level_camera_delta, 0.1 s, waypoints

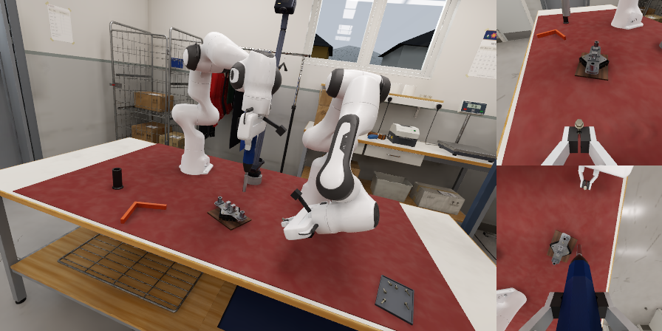R 37 214 780, 0 100 0, -32 0 -95, 34. L 193 452 706, -74 50 45, 53 2 85, 3. Camera 576, 5 35 94, 99 -13 0

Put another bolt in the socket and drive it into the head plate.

R500499500500500500490 L433500530514499519498
